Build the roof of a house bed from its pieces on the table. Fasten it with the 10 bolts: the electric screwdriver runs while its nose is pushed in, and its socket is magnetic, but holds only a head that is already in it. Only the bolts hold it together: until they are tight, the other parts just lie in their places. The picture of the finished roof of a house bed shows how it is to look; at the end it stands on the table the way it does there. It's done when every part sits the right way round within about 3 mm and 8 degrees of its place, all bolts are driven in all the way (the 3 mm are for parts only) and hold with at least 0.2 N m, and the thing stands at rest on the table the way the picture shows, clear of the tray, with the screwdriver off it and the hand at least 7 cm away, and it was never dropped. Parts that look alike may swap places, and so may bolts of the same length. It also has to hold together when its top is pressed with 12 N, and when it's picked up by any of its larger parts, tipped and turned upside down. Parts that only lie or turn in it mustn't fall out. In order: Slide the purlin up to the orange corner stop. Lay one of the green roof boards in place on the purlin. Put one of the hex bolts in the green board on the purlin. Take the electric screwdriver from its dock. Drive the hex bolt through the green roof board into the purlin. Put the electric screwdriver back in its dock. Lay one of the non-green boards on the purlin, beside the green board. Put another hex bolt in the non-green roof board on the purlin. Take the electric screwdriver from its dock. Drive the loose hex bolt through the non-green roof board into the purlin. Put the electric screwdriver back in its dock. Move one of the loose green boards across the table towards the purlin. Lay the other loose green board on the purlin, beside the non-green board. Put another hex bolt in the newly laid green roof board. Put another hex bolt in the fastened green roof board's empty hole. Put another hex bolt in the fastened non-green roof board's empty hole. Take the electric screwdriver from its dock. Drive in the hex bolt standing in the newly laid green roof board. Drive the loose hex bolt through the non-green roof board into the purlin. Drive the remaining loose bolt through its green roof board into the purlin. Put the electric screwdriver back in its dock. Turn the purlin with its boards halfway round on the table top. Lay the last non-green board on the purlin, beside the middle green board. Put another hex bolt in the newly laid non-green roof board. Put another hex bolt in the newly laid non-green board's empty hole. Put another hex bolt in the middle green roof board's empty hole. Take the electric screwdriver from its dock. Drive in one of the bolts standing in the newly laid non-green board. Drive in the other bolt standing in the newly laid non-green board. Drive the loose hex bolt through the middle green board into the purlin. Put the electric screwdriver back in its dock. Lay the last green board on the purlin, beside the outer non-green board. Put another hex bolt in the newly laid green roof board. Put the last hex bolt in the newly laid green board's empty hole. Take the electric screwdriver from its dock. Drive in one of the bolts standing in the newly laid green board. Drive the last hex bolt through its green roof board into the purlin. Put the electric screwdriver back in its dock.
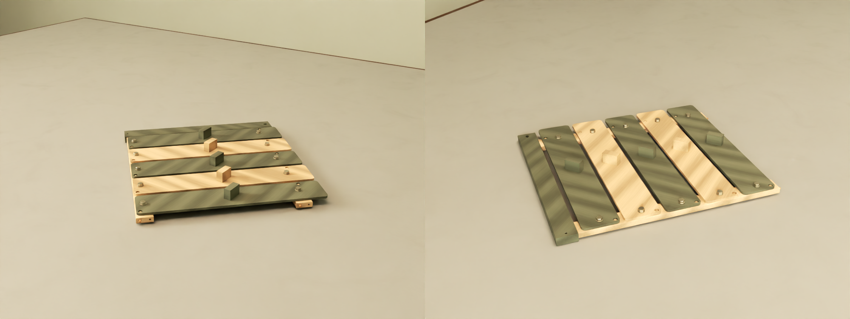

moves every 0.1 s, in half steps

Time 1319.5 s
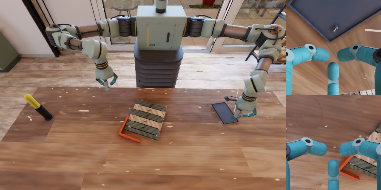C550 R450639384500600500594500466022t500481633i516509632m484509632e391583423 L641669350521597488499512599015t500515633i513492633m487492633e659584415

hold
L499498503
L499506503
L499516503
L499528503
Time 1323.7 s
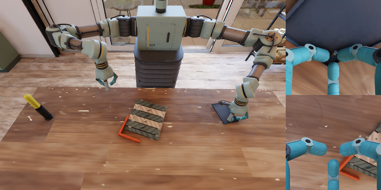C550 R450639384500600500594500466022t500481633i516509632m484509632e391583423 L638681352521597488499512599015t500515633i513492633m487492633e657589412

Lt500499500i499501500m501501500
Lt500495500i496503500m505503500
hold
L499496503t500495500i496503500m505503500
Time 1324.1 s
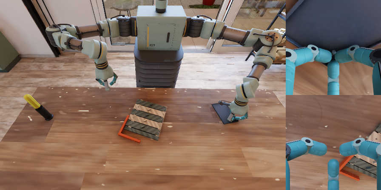C550 R450639384500600500594500466022t500481633i516509632m484509632e391583423 L638681352521597488499512599006t500511633i510495633m491495633e657589412

L499492503t500495500i495502500m505503500
L499486503t500495500i495502500m505503500
L498482501t500495500i495502500
L498476501t500498498i498502498m503502497
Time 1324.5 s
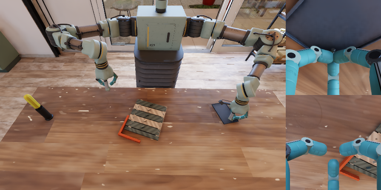C550 R450639384500600500594500466022t500481633i516509632m484509632e391583423 L638679352521597488499512599000t500507634i507496634m493496635e658589412

L497472502
L499474503
Li498501498
L499494503
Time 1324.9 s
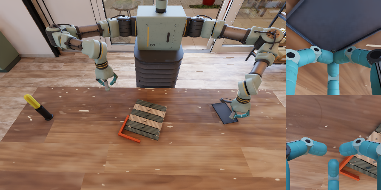C550 R450639384500600500594500466022t500481633i516509632m484509632e391583423 L638676352521597488499512599000t500508633i507496633m493496633e658587413

hold
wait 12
L498492501
L498484501
L493476500
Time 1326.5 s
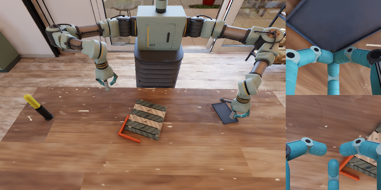C550 R450639384500600500594500466022t500481633i516509632m484509632e391583423 L638675352521597488499512599000t500508633i507496633m493496633e658587413

L482472502
L459474503499498503500
L436478504501496504500
L411488504502496506500
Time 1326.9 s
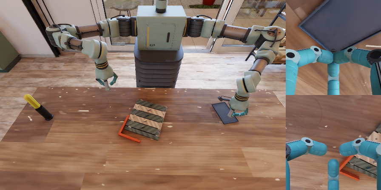C550 R450639384500600500594500466022t500481633i516509632m484509632e391583423 L631671352520597488497513599000t500508633i507496633m493496633e657585412

L398496505503496505500
L386500506504496507500
L383500508503496508500
L383500508503496508500
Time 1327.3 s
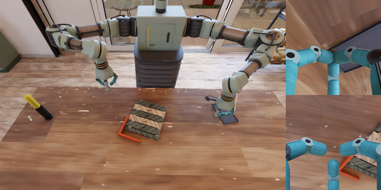C550 R450640384500600500594500466022t500481633i516509632m484509632e391583423 L611671353516598491494510599000t500508633i507496633m493496633e649584401

L385500507503496508500
L385502504503496508500
L385504504503496508500
L386504506503496508500
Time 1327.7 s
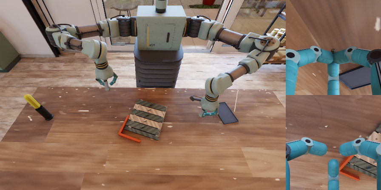C550 R450639384500600500594500466022t500481633i516509632m484509632e391583423 L589672354512599493491508599000t500508633i507496633m493496633e638586390

L386500506503496508500
L386498506503496508500
L386498506502496506500
L386498506502496506500
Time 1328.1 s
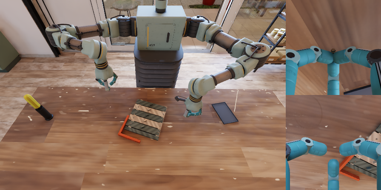C550 R450640384500600500594500466022t500481633i516509632m484509632e391583423 L569672355508600495488506599000t500508633i507496633m493496633e623588380

L386498506503496508500
L387498508503496508500
L388500509503496508500
L393500509503498508500
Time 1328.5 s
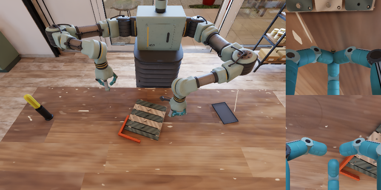C550 R450640384500600500594500466022t500481633i516509632m484509632e391583423 L545672356504600497485503599000t500508633i507496633m493496633e607591373

L400504509503498508500
L418512507502496506500
L437522503
L465526502
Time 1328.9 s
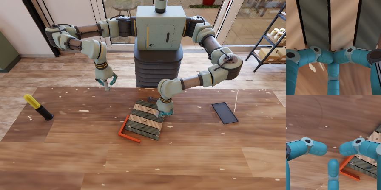C550 R450640384500600500594500466022t500481633i516509632m484509632e391583423 L528675357501600499483501599000t500508633i507496633m493496633e593595370

L484522501
L497516499
L500508500499500503500
hold
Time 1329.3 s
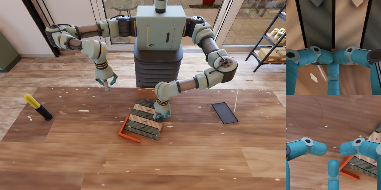C550 R450640384500600500594500466022t500481633i516509632m484509632e391583423 L526679357500600499483501599000t500508633i507496633m493496633e591598370

hold
hold
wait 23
L502500503
L502502503502500499500
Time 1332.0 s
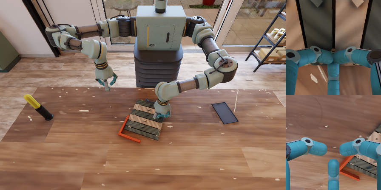C550 R450640384500600500594500466022t500481633i516509632m484509632e391583423 L526679357500600499483501599000t500508633i507496633m493496633e591598370

L502504503
L502504503
L502504503
L501502502t500499499i499501499m502501499
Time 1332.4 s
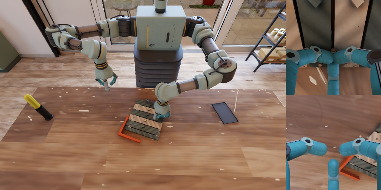C550 R450640384500600500594500466022t500481633i516509632m484509632e391583423 L526680357500600500483500599000t500508633i507496633m493496633e591599370

L501500502t500499500i499500500m501500500
Lt500501500i501499500m499499500
Lt500503500i502499500m497498500
hold
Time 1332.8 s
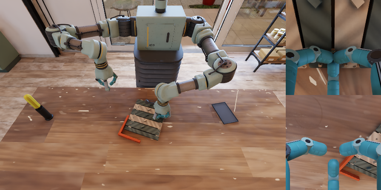C550 R450640384500600500594500466022t500481633i516509632m484509632e391583423 L526680357500600500483500599002t500509633i508495633m492495633e591599370

Lm499499500
Lm499500500
hold
L500498500
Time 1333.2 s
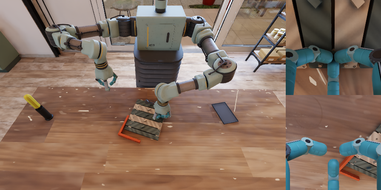C550 R450640384500600500594500466022t500481633i516509632m484509632e391583423 L526680357500600500483500599005t500511633i509495633m491495633e591599370

L502498499
L502498499
L502498499
L501498497
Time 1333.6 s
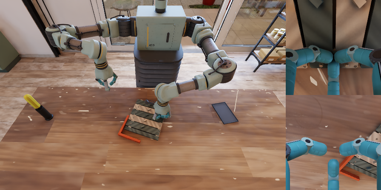C550 R450640384500600500594500466022t500481633i516509632m484509632e391583423 L525680356500600500483500599005t500511633i509495633m491495633e590599370

hold
Lt500503500i503498500m497498500
Li504497500m497497500
L501496502i503498500m497498500
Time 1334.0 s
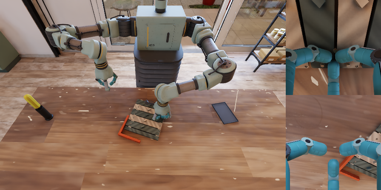C550 R450640384500600500594500466022t500481633i516509632m484509632e391583423 L525680356500600500483500599009t500513633i511494632m489494633e590599370

Lm499499500
Lt500502500i502499500m498499500
L502494503
L502490503
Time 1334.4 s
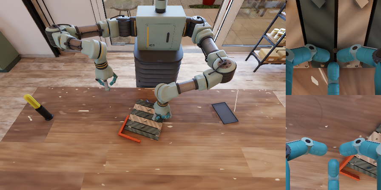C550 R450640384500600500594500466022t500481633i516509632m484509632e391583423 L525680356500600500483500599014t500515633i513492633m487492633e590599370

L503484505
L503478505
L503472505
L502472503
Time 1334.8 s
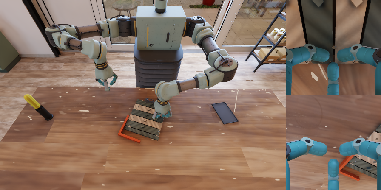C550 R450640384500600500594500466022t500481633i516509632m484509632e391583423 L525677357500600500483500599015t500515633i514492633m487492633e591596370

hold
hold
hold
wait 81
L504496502
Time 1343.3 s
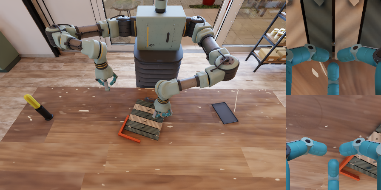C550 R450640384500600500594500466022t500481633i516509632m484509632e391583423 L525675357500600500483500599015t500515633i514492633m487492633e591595370

L504490502
L508480504
L520470508
L538462513
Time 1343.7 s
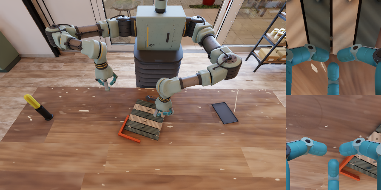C550 R450640384500600500594500466022t500481633i516509632m484509632e391583423 L528671357500600500483500599015t500515633i514492633m487492633e593593370

L559456521
L578452527
L590452531
L596454530
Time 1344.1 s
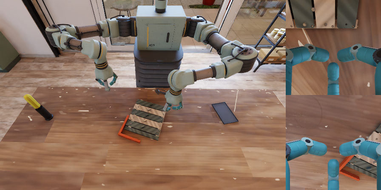C550 R450639384500600500594500466022t500481633i516509632m484509632e391583423 L542663362500600499483501599015t500515633i514492633m487492633e607586373

L599456530500502500500
L602456531
L603454532
L602452531
